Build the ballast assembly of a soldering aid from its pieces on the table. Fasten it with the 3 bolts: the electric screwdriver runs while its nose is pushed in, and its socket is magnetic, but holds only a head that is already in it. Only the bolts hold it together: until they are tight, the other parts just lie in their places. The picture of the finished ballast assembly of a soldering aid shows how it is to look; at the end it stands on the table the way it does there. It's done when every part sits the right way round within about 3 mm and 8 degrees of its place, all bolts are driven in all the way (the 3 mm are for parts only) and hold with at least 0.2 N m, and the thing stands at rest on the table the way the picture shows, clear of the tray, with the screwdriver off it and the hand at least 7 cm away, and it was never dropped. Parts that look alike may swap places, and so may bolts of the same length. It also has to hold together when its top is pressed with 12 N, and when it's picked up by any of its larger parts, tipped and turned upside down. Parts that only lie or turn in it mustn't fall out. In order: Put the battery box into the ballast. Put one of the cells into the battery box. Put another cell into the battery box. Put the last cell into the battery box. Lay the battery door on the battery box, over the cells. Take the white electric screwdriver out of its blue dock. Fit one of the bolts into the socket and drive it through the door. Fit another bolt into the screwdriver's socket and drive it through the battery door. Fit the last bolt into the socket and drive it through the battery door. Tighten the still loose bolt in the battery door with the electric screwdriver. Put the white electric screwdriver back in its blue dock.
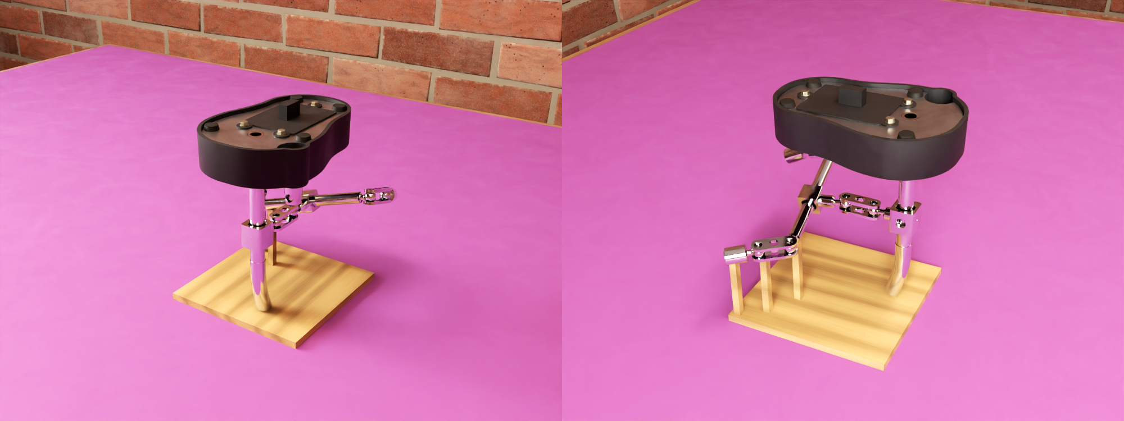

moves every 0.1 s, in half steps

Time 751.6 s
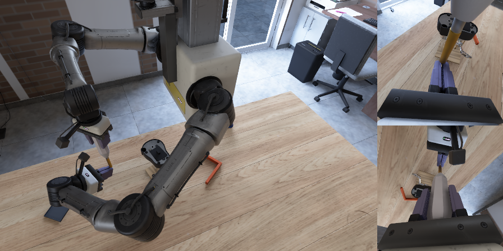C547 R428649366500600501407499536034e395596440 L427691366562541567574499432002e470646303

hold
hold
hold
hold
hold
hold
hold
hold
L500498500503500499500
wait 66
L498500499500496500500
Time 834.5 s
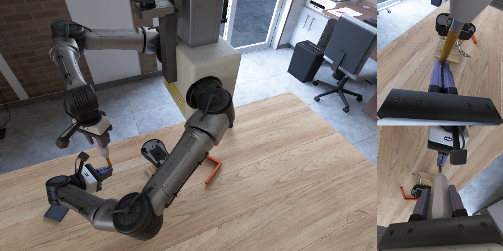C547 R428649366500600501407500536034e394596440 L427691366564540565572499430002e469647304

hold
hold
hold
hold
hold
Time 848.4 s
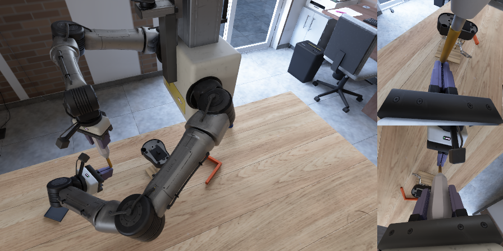C547 R428649366500600501407500536034e395597440 L427692366562540567574499432002e470647304

L500506500
L500510500
L501514498
L501520498
L500520500e496504503
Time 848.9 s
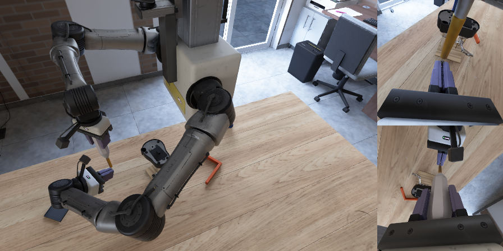C547 R428649366500600501407500536034e395597440 L428694365562540567574499432002e470649304

Re502494501 L500516500
hold
hold
hold
hold
hold
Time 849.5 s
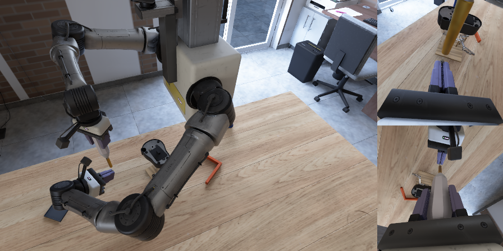C547 R428649366500600501407500536034e395596440 L428697365562540567574499432002e469649305

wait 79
L500498500
L500490500
L498480499
L498476499
L500480500
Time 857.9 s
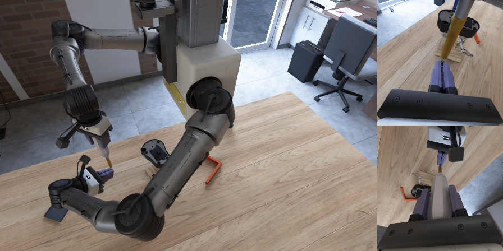C547 R428649366500600501407500536034e395596440 L427694365562540567574499432002e469648304

L500486500
hold
hold
hold
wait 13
L500498500
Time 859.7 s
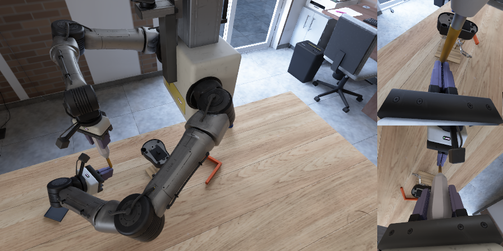C547 R428649366500600501407500536034e395596440 L428692366562540567574499432002e470647304

L502498501
L502496501
L502496501
hold
L500498500
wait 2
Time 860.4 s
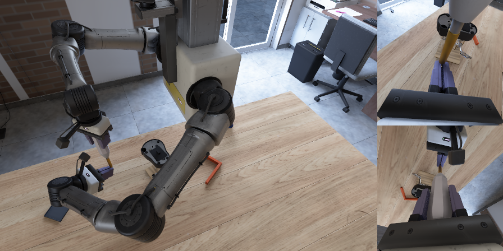C547 R428649366500600501407500536034e395596440 L428691366562540567574499432002e470647303

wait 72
L498500499
hold
hold
L500498500500494500500
L500498500500486500500
L501498498500480500500
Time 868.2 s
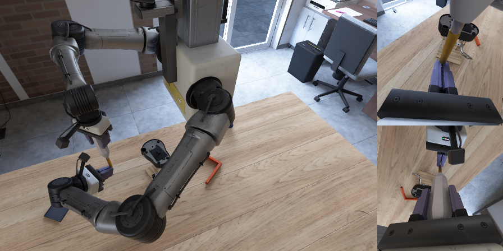C547 R428649366500600501407500536034e395596440 L428691366559540570576499436002e471647302

L501500498500480500500
L500500500500482500500
L500500500500482500500
L500498500500482500500
L501498498500480500500
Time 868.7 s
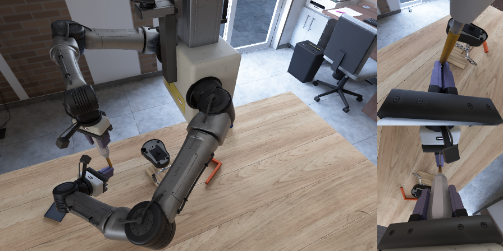C547 R428649366500600501407500536034e395596440 L428691366547540579586499449002e478647299

L501498498502480501500
L501498498502482501500
L500500500500482500500
L500500500500482500500
L500500500500482500500e523494487
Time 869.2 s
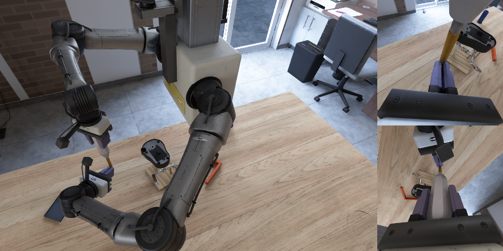C547 R428649366501600501407500536034e395596440 L428691366533540585593500465002e484647295

L501500498500482500500
L499498497500480500500
L498498499500480500500
L500500500500482500500
L500500500500482500500
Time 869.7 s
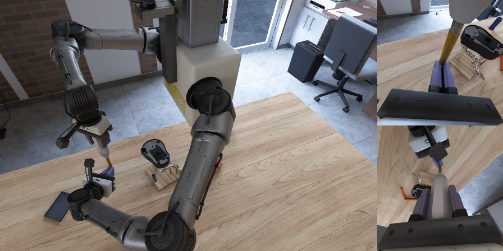C547 R428649366500600501407500536034e395596440 L428691366518541590598500480002e490646292

L501500498500480500500
L503500499500480500500
L503500499500482500500
L500500500500482500500
L498500499500482500500
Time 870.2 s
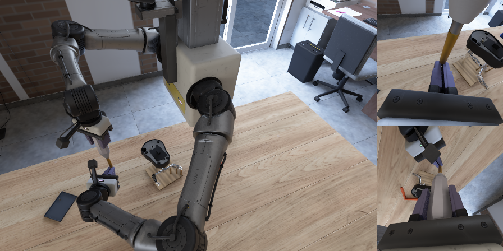C547 R428649366500600501407500536034e395596440 L428691366503541591600500497002e497646290

L500498500502482501500
L501498498500482500500
L501498498500480500500
L500500500500482500500
L500500500500482500500
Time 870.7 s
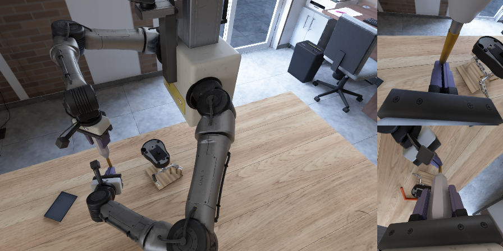C547 R428649366500600501407500536034e395596440 L428691365487540591599500514002e504646289

L500500500500482500500
L502500501500480500500
L502500501500480500500e520492497
L502500501500482500500
L500500500500482500500
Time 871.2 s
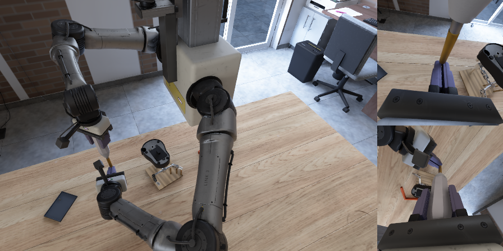C547 R428649366500600501407500536034e395595439 L428691366472541587595500530002e509644287

L500500500500484500500
L500498500500494500500
L499498497502504501500
L498498499502508501500
L500498500500504500500
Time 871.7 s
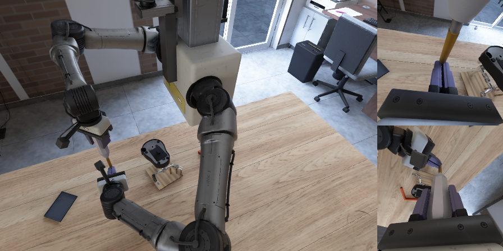C547 R428649366500600501407500536034e395595439 L428691365469540586594500534002e510645287

hold
hold
hold
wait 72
L500502500
L499504502
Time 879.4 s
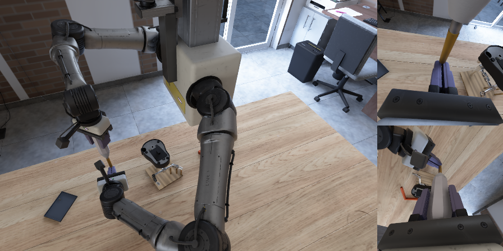C547 R428649366500600501407500536034e395596439 L428691365469540586594500533002e510644287

hold
hold
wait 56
L501498498
hold
L499496497500502500500
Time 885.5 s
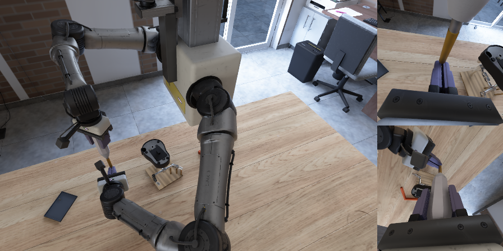C547 R428649366500600501407500536034e395596440 L428691366469540586594500534002e510645287

L498498499500508500500
L497498501500514500500
L497498501500518500500
L498498499500518500500
L501498498500518500500
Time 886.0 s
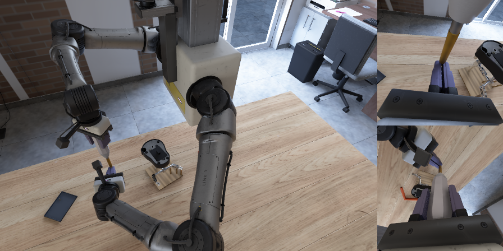C547 R428649366500600501407500536034e395595439 L428691365481540589598499521002e506645288

L500500500500520500500
L500500500500520500500
L499500502500518500500
L499500502500518500500e475498505
L500500500500518500500
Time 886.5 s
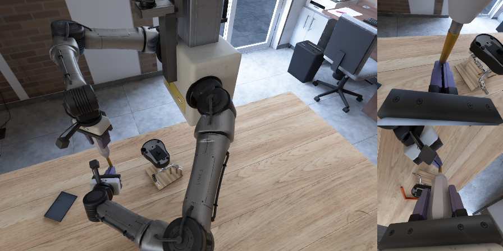C547 R428649366501600502407500536034e395596440 L428691366495541591600499506002e501646289

L500500500500520500500
L499498502500520500500
L499500502500520500500
L497500501500518500500
L498500499500518500500
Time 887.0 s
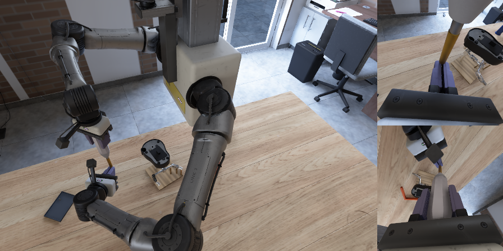C547 R428649366500600502407500536034e395596439 L428691366512541591599499487002e494647291

L498500499500518500500
L498500499500518500500
L498500499500518500500
L500500500500520500500
L500500500500520500500
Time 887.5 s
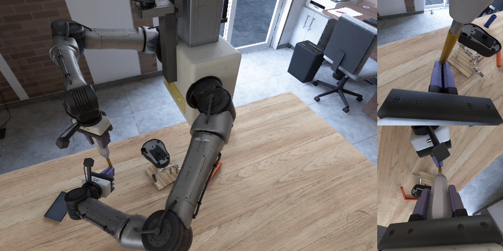C547 R428649366500600501407500536034e395596440 L428691366525540588596499473002e488647294

L499500502500518500500
L497500501500518500500
L498498499500518500500e471494512
L498498499500520500500
L498500499500520500500
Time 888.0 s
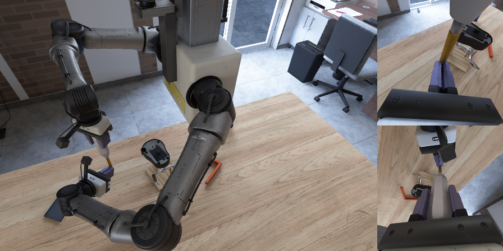C547 R428649366500600501407500536034e395595439 L428691366541540582589499455002e481647297

L497500501500518500500
L499500502500518500500
L500498500500518500500
L500500500500518500500
L498500499500518500500
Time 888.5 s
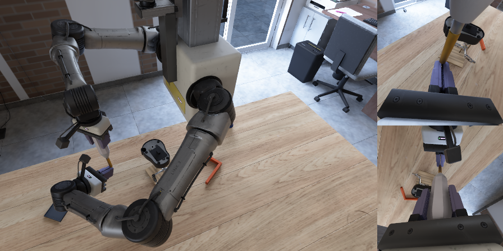C547 R428649366500600501407500536034e395595439 L428691366552540575582499443002e475647300

L499500502500520500500
L500498500500520500500
L500498500500518500500
L498498499500516500500
L500500500500506500500
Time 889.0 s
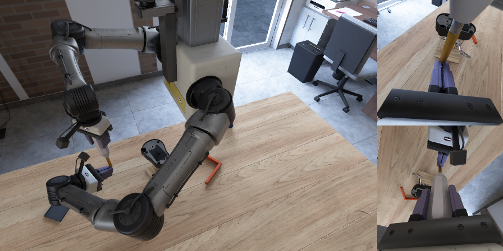C547 R428649366500600502407500536034e395596439 L428691366565540565571499430002e469647304

L502498501500494500500
L503498499
hold
hold
hold
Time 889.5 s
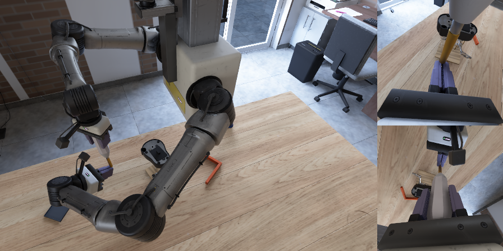C547 R428649366501600502407500536034e395596440 L428691366562541567574499432002e470647304

hold
L500498500
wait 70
L500500500
L500502500
L500506500
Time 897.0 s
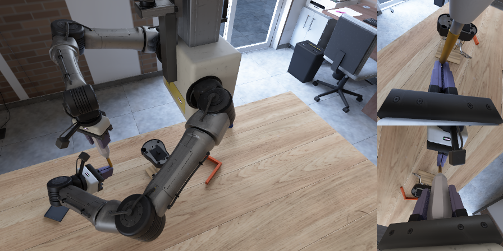C547 R428649366501600502407500536034e395596439 L428691366562540567574499432002e470647304

hold
hold
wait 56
L498498499
hold
L498498499500498500500
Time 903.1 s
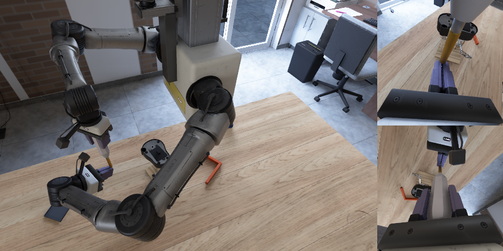C547 R428649366500600501407500536034e395596440 L428691366562540567574499432002e470647304

L501498498500490500500
L501498498500484500500
L502500496500482500500e523496483
L501500498500482500500
L501500498500480500500
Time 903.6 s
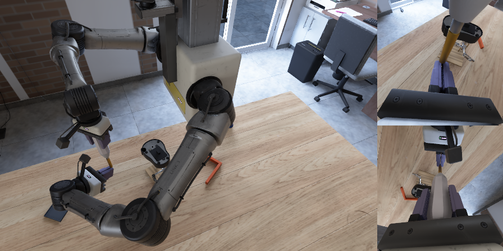C547 R428649366500600501407500536034e395596440 L428691366554541574581499442002e474647301

L501500498500480500500
L501500498500482500500
L498498499500482500500
L497498501502482501500
L500500500502480501500
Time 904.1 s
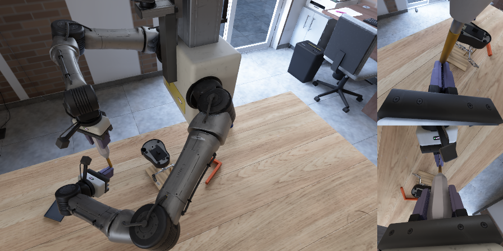C547 R428649366500600501407500536034e395596440 L428691366542541581589499455002e481647297

L503500499500480500500
L501500498500480500500
L500500500500482500500
L500500500500482500500
L500498500500482500500
